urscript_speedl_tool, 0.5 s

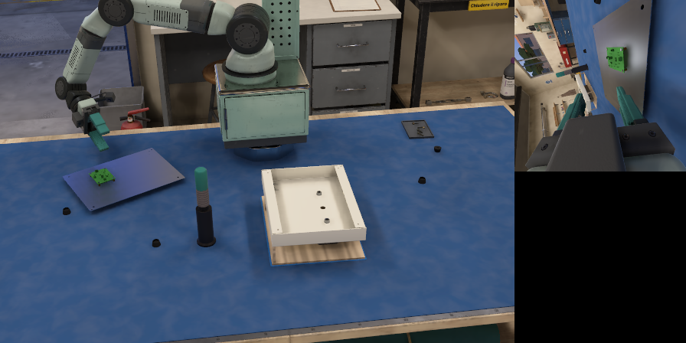R -472 925 1723, 53 39 -75, -23 92 31, 60. Camera 1024, -1 52 85, 100 3 0

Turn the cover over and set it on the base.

speedl(in_tool([-0.007, 0.096, -0.028, 0.09, 0.06, 0.03]), a=5)
rq_move(92)
